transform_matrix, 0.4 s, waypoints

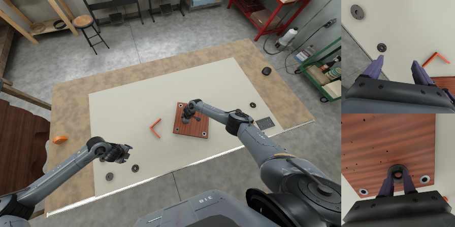R 464 -234 75, 1 0 -100, -86 51 0, 27. L 321 249 229, 0 0 -100, 77 -64 0, 76. Base. Camera 213 -17 1023, 35 -11 -93, -30 -95 0
right matrix: -0.510 -0.860 0.006 0.464 -0.860 0.510 0.001 -0.234 -0.004 -0.005 -1.000 0.075; gripper: 0.027
left matrix: 0.641 0.767 0.002 0.321 0.767 -0.641 0.002 0.249 0.003 0.000 -1.000 0.229; gripper: 0.076
base: 0.000 0.000 0.000

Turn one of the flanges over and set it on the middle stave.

right matrix: -0.509 -0.861 0.006 0.464 -0.861 0.509 0.002 -0.234 -0.005 -0.004 -1.000 0.075; gripper: 0.023
left matrix: 0.640 0.768 0.003 0.321 0.768 -0.640 0.000 0.249 0.002 0.002 -1.000 0.229
base: 0.004 -0.019 0.000
